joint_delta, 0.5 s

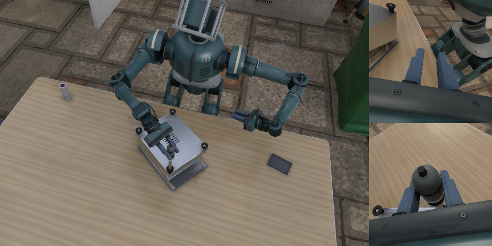R joints 87 18 -64 66 -88 56 -17, 650 31 320, 42 74 -53, 87 -50 0, 32. L joints 62 86 -71 107 -20 89 79, 293 264 215, -37 -89 -27, -92 40 -4, 22. Torso joints 312. Base. Camera 1210 154 1332, -58 -9 -81, -23 97 6

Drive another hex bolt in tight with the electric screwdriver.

R492501498502497494497468 L500499500499500500500500
